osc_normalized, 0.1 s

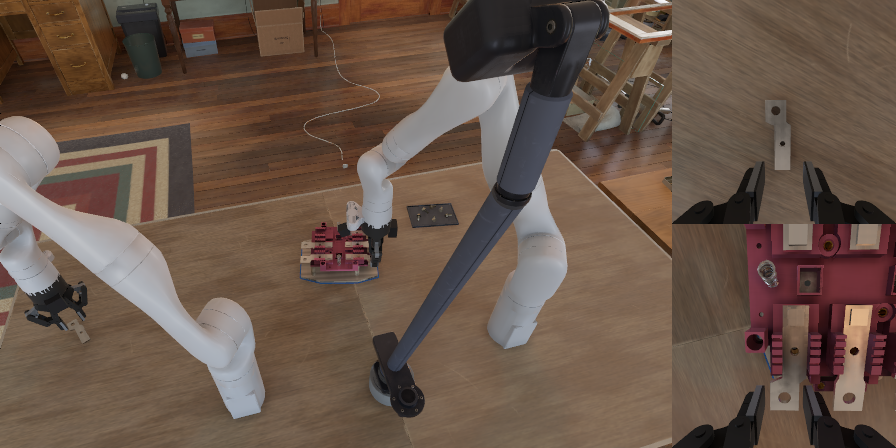R 322 -61 82, -1 0 -100, 97 -25 -1, 34. L 328 714 75, -3 -2 -100, 46 -89 0, 34. Camera -408 223 989, 68 -17 -71, -25 -97 -1

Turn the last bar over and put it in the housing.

[0.000, 0.000, 0.000, 0.000, 0.000, 0.000, 0.19, 0.000, 0.000, 0.000, 0.000, 0.000, 0.000, 0.20]
